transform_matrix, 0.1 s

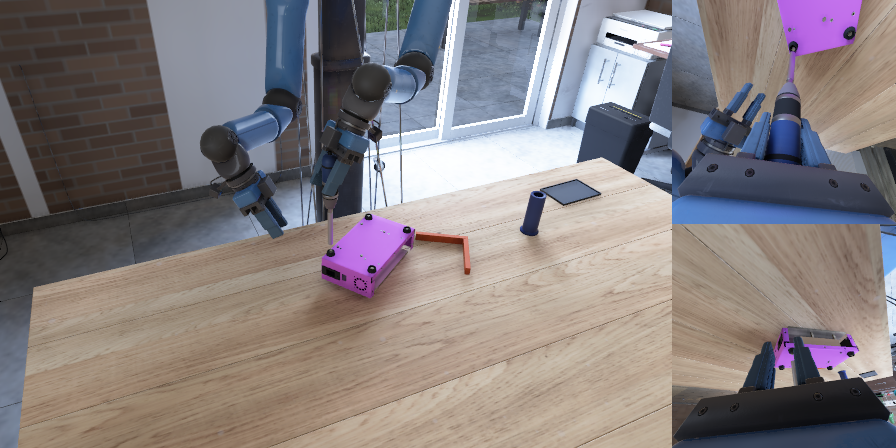R 437 -375 895, 26 43 -87, -86 50 -1, 28. L 494 -287 1016, 10 -49 -87, 98 20 0, 38. Base. Camera 1356 -606 1547, -77 31 -56, 37 93 0
right matrix: -0.433 -0.865 0.255 0.437 -0.751 0.502 0.428 -0.375 -0.498 -0.007 -0.867 0.895; gripper: 0.028
left matrix: -0.170 0.981 0.097 0.494 0.849 0.196 -0.491 -0.287 -0.500 -0.001 -0.866 1.016; gripper: 0.038
base: 0.000 0.000 0.000

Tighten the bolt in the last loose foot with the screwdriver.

right matrix: -0.433 -0.865 0.254 0.437 -0.752 0.502 0.428 -0.375 -0.498 -0.005 -0.867 0.895
left matrix: -0.170 0.981 0.097 0.494 0.850 0.195 -0.489 -0.287 -0.499 -0.001 -0.867 1.012; gripper: 0.028
